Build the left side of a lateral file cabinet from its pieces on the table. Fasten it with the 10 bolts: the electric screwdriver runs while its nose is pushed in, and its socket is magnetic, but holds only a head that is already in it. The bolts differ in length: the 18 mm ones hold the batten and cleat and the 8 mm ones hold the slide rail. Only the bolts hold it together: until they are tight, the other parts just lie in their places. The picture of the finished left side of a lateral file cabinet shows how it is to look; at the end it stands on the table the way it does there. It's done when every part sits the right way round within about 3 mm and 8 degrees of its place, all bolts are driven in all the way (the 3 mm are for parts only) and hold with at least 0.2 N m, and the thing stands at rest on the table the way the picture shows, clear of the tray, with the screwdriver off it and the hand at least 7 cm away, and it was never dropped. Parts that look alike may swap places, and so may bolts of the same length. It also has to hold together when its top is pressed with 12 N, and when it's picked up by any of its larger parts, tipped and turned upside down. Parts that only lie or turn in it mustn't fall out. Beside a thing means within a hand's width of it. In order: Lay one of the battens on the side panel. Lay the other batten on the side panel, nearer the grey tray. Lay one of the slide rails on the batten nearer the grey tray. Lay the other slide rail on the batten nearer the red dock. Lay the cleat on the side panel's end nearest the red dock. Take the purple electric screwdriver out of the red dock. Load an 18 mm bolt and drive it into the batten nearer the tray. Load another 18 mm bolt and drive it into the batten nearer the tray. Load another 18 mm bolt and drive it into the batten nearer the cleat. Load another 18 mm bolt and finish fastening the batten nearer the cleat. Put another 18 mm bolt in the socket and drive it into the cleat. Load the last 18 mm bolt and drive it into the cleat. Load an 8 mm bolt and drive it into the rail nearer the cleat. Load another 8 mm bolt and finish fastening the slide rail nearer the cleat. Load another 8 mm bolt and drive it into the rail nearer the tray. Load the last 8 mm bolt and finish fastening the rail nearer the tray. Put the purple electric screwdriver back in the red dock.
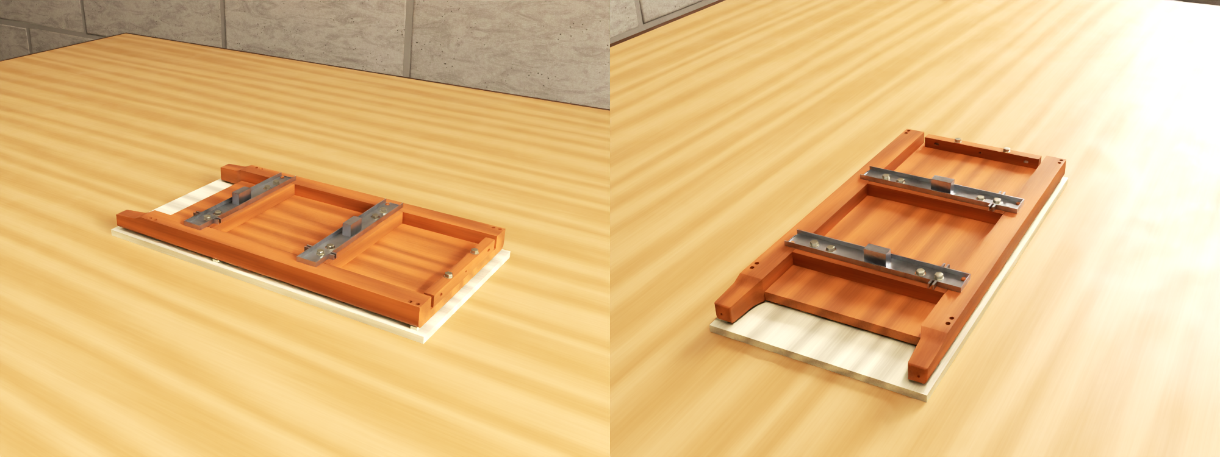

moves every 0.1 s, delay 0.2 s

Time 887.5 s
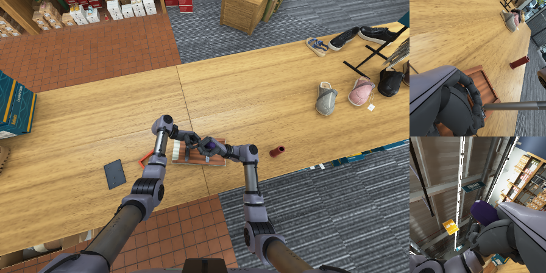C569 R489644288418481447460452578000t535564603i521539566m505538566r489534562l474531559e546651217 L488693310560533427446449433000t515459608i521449610m505456567r488459560l473462555e449638252 E500569

Ri499506493m502509491r502508492l500509488
Ri499506493m502509491r502508492l500509488
Ri499506493m502509492r502508492l500509488
Ri499507493m502509492r502508492l500510488
Ri499507493m502509492r502508492l500510488
Ri499506493m502509491r502508492l500509488
Ri499506493m502509491r502508492l500509488
Ri499506493m502509491r502508492l500509488
Ri499506493m502509492r502508492l500510488
Ri499506493m502509492r502508492l500510488
Ri499506493m502509492r502508492l500510488
Ri499506493m502509491r502508492l500509488
Ri499506493m502509491r502508492l500509488
Ri499506493m502509491r502508492l500510488
Ri499507493m502509491r502508492l500510488
Ri499507493m502509492r502508492l500510488
Ri499506493m502509492r502508492l500510488
Ri499506493m502509492r502508492l500510488
Ri499506493m502509491r502508492l500510488
Ri499506493m502509491r502508492l500510488
Ri499506493m502509491r502508492l500510488
Ri499507493m502509491r502508492l500510488
Ri499507493m502509492r502508492l500510488
Ri499506493m502509492r502508492l500510488
Ri499506493m502509492r502508492l500510488
Ri499506493m502509491r502508492l500510488
Ri499506493m502509491r502508492l500510488
Ri499506493m502509491r502508492l500510488
Ri499507493m502509491r502508492l500510488
Ri499507493m502509492r502508492l500510488
Ri499506493m502509492r502508492l500510488
Ri499506493m502509492r502508492l500510488
Ri499506493m502509491r502508492l500510488
Ri499506493m502509491r502508492l500510488
Ri499506493m502509491r502508492l500510488
Ri499507493m502509491r502508492l500510488
Ri499507493m502509492r502508492l500510488
Ri499506493m502509492r502508492l500510488
Ri499506493m502509492r502508492l500510488
Ri499506493m502509491r502508492l500510488
Ri499506493m502509491r502508492l500510488
Ri499506493m502509491r502508492l500510488
Ri499506493m502509491r502508492l500510488
Ri499507493m502509492r502508492l500510488
Ri499507493m502509492r502508492l500510488
Ri499506493m502509492r502508492l500510488
Ri499506493m502509491r502508492l500510488
Ri499506493m502509491r502508492l500510488
Ri499506493m502509491r502508492l500510488
Ri499506493m502509491r502508492l500510488
Ri499506493m502509491r502508492l500510488
Ri499507493m502509492r502508492l500510488
Ri499507493m502509492r502508492l500510488
Ri499506493m502509492r502508492l500510488
Ri499506493m502509491r502508492l500510488
Ri499506493m502509491r502508492l500510488
Ri499506493m502509491r502508492l500510488 Lt502496499
Ri499506493m502509491r502508492l500510488
Ri499506493m502509492r502508492l500510488
Ri499507493m502509492r502508492l500510488
Ri499507493m502509492r502508492l500510488
Ri499506493m502509491r502508492l500510488
Ri499506493m502509491r502508492l500510488
Ri499506493m502509491r502508492l500510489
Ri499506493m502509491r502508492l500510489
Ri499506493m502509492r502508492l500510488
Ri499506493m502509491r502508492l500509488
Ri499506493m502509491r502508492l500509488
Ri499506493m502509491r502508492l500509488
Ri499506493m502509491r502508492l500509488
Ri499506493m502509491r502508492l500509488
Ri499506493m502509491r502508492l500509488
Ri499506493m502509491r502508492l500509488
Ri499506493m502509492r502508492l500509488
Ri499506493m502509492r502508492l500509488
Ri499506493m502509491r502508492l500509488
Ri499506493m502509491r502508492l500509488 L500499500
Ri499506493m502509491r502508492l500509488
Ri499506493m502509491r502508492l500509488
